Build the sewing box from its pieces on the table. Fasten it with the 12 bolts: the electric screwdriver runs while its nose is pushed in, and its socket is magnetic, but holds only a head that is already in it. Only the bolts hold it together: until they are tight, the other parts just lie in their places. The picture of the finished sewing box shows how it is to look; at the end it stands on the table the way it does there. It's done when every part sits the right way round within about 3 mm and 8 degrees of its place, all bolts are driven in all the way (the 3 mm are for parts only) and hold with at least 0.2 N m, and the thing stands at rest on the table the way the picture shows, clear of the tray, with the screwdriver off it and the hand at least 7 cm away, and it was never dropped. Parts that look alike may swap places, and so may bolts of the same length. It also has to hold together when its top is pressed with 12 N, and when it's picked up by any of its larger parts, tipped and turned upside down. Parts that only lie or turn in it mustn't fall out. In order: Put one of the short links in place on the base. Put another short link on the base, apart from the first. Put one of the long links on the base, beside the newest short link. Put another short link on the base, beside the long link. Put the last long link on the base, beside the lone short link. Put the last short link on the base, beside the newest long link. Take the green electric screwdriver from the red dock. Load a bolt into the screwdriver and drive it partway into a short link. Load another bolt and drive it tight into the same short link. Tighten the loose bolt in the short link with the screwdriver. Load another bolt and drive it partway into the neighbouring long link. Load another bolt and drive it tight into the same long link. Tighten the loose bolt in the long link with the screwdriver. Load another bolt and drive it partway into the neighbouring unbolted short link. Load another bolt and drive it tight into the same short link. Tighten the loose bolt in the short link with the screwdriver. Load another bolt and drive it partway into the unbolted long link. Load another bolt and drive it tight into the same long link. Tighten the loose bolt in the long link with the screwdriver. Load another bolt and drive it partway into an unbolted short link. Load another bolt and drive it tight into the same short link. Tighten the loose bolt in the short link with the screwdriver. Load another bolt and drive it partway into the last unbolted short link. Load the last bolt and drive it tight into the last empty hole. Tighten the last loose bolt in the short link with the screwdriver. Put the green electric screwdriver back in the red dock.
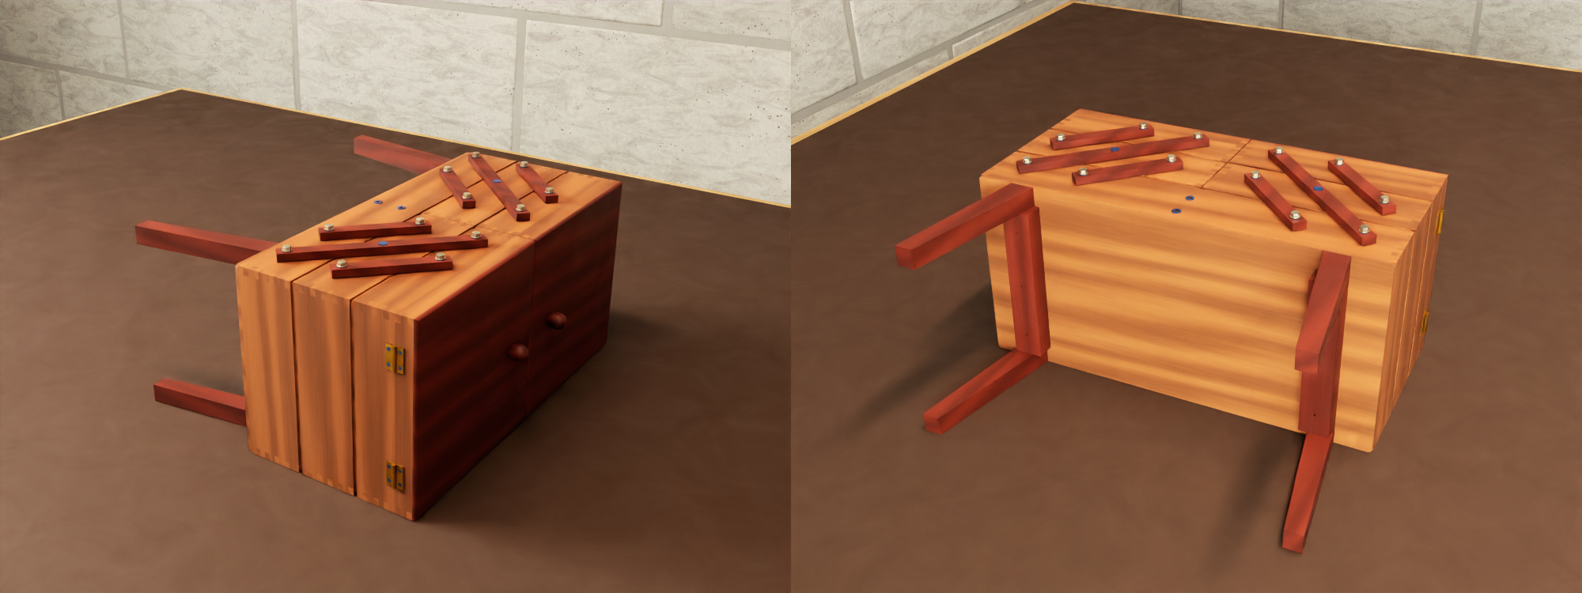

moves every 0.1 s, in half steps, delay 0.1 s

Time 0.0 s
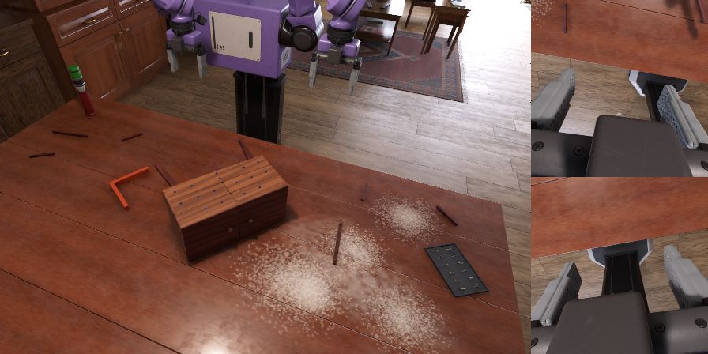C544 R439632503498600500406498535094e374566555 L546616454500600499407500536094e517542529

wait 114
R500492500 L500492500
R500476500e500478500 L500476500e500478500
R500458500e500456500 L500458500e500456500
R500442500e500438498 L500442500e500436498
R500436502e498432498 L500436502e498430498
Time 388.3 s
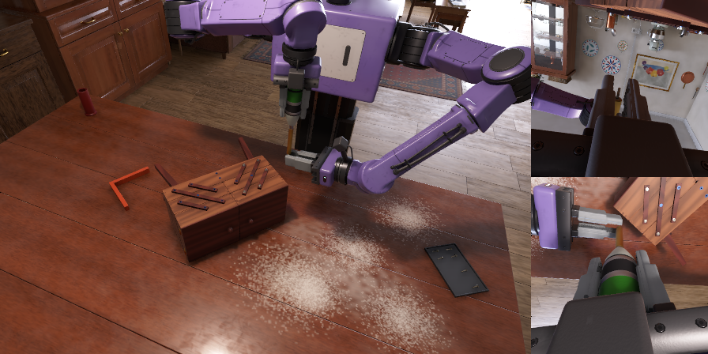C544 R518611413498600500400498510037e452576462 L517643414412515546454500411014e626579406

R492490501 L537498484488502500500
R484496499 L546502482476504500500
R478500496 L559512476460506499500
R474504496 L572522470445510499500
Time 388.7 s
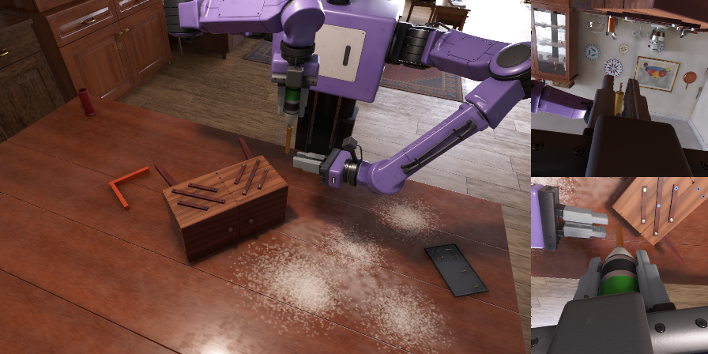C544 R516610413498600500400498510037e451575463 L524643411413520545453491412014e630576408

R467506494 L587532465435516499500
R460510495e478520510 L600538461427520497500
R456514494 L607542458425524497500
R454516494 L609546456424528495500
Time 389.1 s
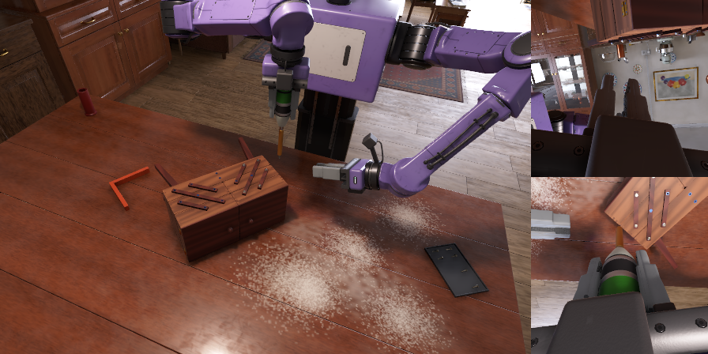C544 R510612412498600500400498510037e447578464 L539648406417537542445461426014e638571413

R450518493 L609550456424532493500
R446520493 L609550456426536493500
R443522492 L610552454426540491500
R443522490 L612552455428544492496
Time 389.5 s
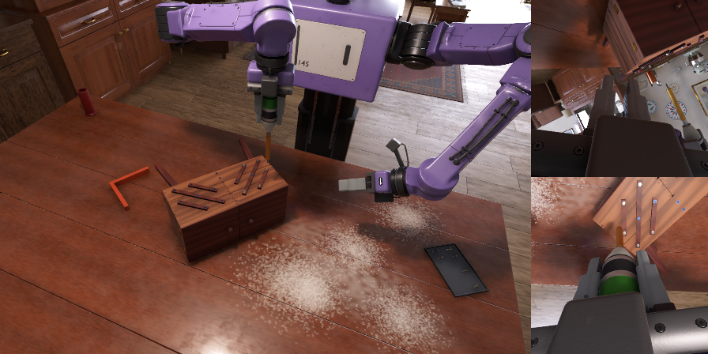C544 R502615410498600500400498510037e443581467 L556657400426556537433439458014e643568417

R446522493e477528518 L612552453431546490500
R450520493 L614552453433548488500
R452520494 L614552451437552487500
R454518494 L614552451440554485500
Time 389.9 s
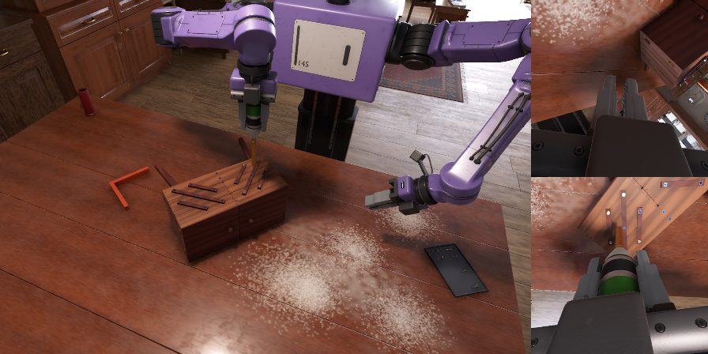C544 R495619409498600500400498510037e440584469 L572664394436571531425434495010e646567420

R460516495 L616550451442556484500
R466514496 L616552451444558482500
R470514497 L616550451447560480500
R472512495 L616550453449564479500
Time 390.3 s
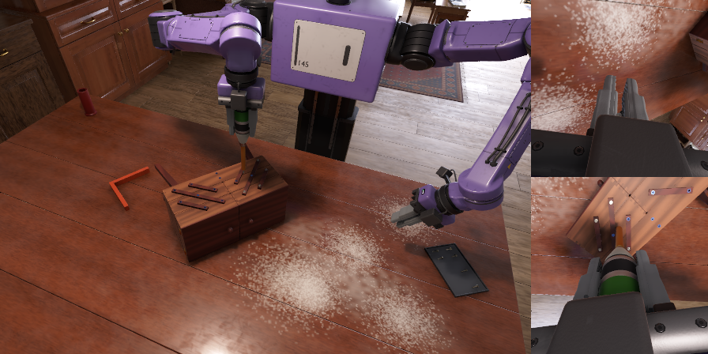C544 R488622408498600500400498510037e437587472 L593674386453586522426448542010e650567422

R478510496 L614550453451566477500
R484508497 L616550453455566476500
R488506500 L616552453458568474500
R490506500e497512504 L616552453462568473500
